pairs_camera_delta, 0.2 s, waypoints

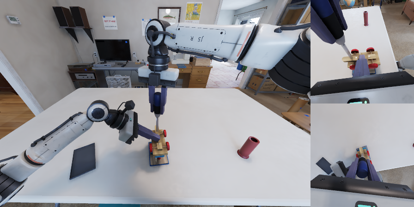R 9 25 426, 0 84 54, 94 19 -29, 30. L 6 152 458, 74 50 46, 15 53 -83, 0. Base. Camera 495, 0 -84 -54

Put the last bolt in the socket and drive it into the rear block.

R: position x=-1 y=+6 z=+5 rotation rx=-0.4 ry=+0.1 rz=-0.1 grip=-30 | L: position x=+0 y=+0 z=+1 rotation rx=-0.1 ry=+0.0 rz=+0.0 | base forward=+0 left=+0 turn_left=+0.0
